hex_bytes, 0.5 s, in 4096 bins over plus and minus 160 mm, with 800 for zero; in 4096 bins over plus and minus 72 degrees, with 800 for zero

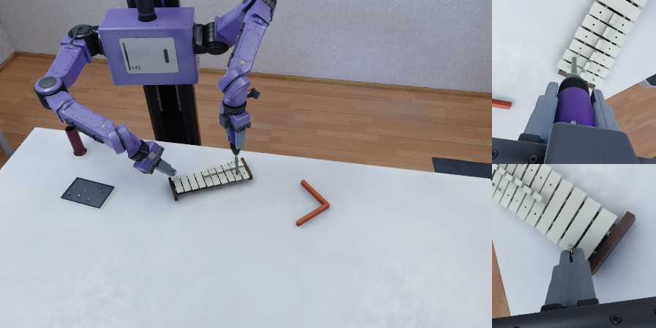R -261 975 912, 59 80 10, -35 37 -86, 2. L -41 849 928, -1 100 0, -59 0 81, 37. Base. Camera 1040, -1 72 70, 100 1 0

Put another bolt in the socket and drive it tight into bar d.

A51737A707DD8F3576FFF7F8831806800800800B0D800800800
